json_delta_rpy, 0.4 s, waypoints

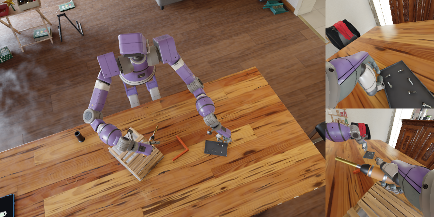R 531 -104 884, -29 33 -90, 69 73 4, 0, tips 63 97 79, 21 35 82, 6 27 64, -11 28 57. L 625 366 779, 18 -10 -98, -50 -87 0, 1, tips 18 -35 106, 19 -58 108, 7 -44 74, -10 -40 66. Base. Camera 1222 -160 2397, -52 12 -84, 34 94 -7

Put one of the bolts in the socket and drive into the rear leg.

{"right": {"position": {"x": -7.3, "y": 89.8, "z": -11.1}, "rotation": {"roll": -16.8, "pitch": 18.4, "yaw": -14.6}, "thumb": {"thumb_x": 1.2, "thumb_y": -1.5, "thumb_z": 1.2}, "index": {"index_x": 0.3, "index_y": 0.2, "index_z": -7.7}, "middle": {"middle_x": 0.0, "middle_y": 3.0, "middle_z": -4.9}, "ring": {"ring_x": -0.8, "ring_y": 3.3, "ring_z": -3.9}}, "left": {"position": {"x": -0.1, "y": 0.1, "z": 0.0}, "thumb": {"thumb_x": 0.1, "thumb_y": 0.2, "thumb_z": 0.1}, "index": {"index_x": -0.4, "index_y": -0.2, "index_z": 0.0}, "middle": {"middle_x": 0.0, "middle_y": 0.0, "middle_z": 0.1}, "ring": {"ring_x": 0.0, "ring_y": 0.0, "ring_z": 0.1}}}
